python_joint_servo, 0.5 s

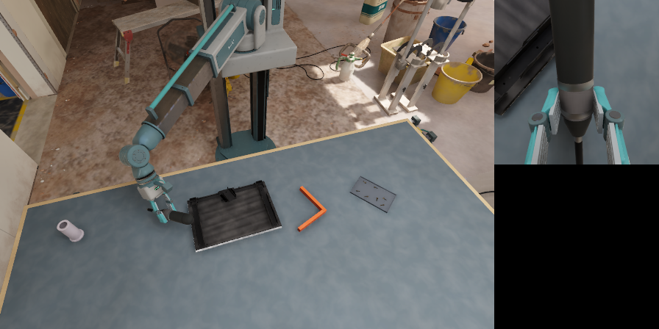R joints 43 80 136 136 30 -67 83, 693 -447 95, 50 17 -85, 65 -72 23, 34. Torso joints 690. Base. Camera 1177 -277 909, -59 14 -79, 27 96 -3
arm.servo_j([0.742, 1.390, 0.136, 0.136, 0.527, -1.163, 1.450])
arm.gripper.move(0.034)
torso.move(0.690)
base.move(0.000, 0.000, 0.000)

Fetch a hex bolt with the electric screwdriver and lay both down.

arm.servo_j([0.700, 1.405, 0.211, 0.211, 0.081, -1.397, 1.396])
arm.gripper.move(0.024)
